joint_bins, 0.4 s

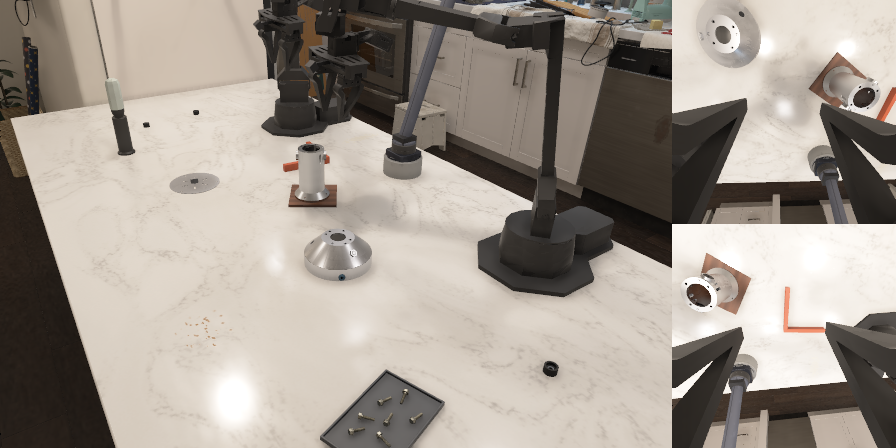R joints 58 11 63 0 111 58, 266 -140 290, -4 -7 -100, 1 -100 7, 66. L joints 51 7 74 1 97 49, 309 155 261, 1 -4 -100, -3 -100 4, 59. Camera 831 974 565, -47 -73 -49, -84 54 0

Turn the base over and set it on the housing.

128 128 128 128 128 128 255 115 112 158 126 106 105 122
